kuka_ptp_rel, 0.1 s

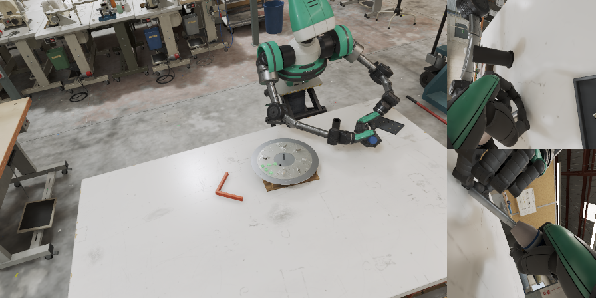R joints 59 9 -40 62 103 -40 -110, 685 96 41, 62 53 -58, -18 82 55, 0, tips 36 64 103, 20 36 70, 6 35 70, -9 31 66, -21 29 64. L joints 52 42 -40 97 90 -69 -97, 553 106 0, 47 -24 -85, 46 89 0, 0, tips 18 -39 106, 19 -51 107, 7 -45 63, -10 -43 56, -22 -42 51. Torso joints 149. Base. Camera 1561 -770 1064, -75 12 -66, 26 96 -13

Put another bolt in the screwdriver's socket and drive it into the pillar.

R: PTP_REL {A1 0.25, A2 -0.11, A3 0.13, A4 -0.36, A5 0.10, A6 -0.21, A7 -0.12}
